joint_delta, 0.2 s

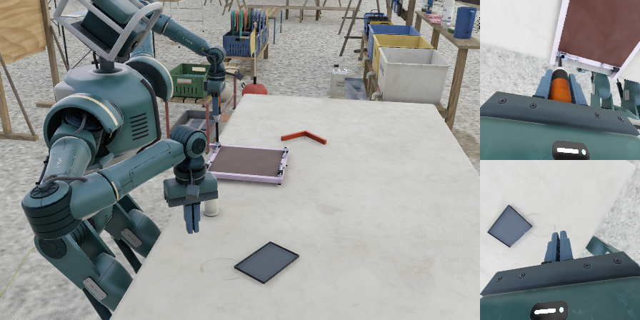R joints 70 76 -61 131 -88 100 -67, 330 -299 153, 1 0 -100, -86 -52 -1, 3. L joints 31 134 -50 126 -64 62 1, 224 483 170, -1 1 -100, 1 -100 -1, 30. Torso joints 315. Base. Camera 582 -1207 738, -14 90 -41, 99 16 1

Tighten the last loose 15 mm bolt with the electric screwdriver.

R501499500500500501501503 L502503497499506497509470
